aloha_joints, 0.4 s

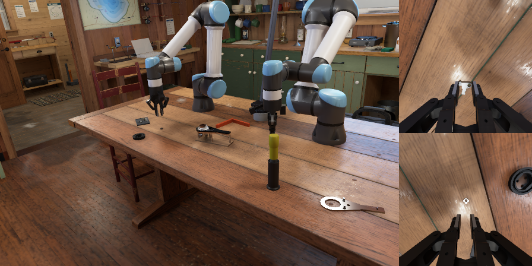R joints -14 -6 135 129 89 -85, 444 -378 101, 0 1 -100, 94 -34 0, 18. L joints -3 -19 142 123 91 -60, 359 305 112, 0 1 -100, -84 -54 -1, 24. Camera 1416 995 641, -63 -68 -38, -71 70 -8
[-0.046, -0.326, 2.473, 2.147, 1.589, -1.043, 0.28, -0.251, -0.104, 2.350, 2.244, 1.562, -1.477, 0.21]

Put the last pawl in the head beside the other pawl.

[0.247, -0.167, 2.336, 2.165, 1.577, -0.832, 0.25, -0.257, -0.105, 2.352, 2.247, 1.570, -1.480, 0.21]
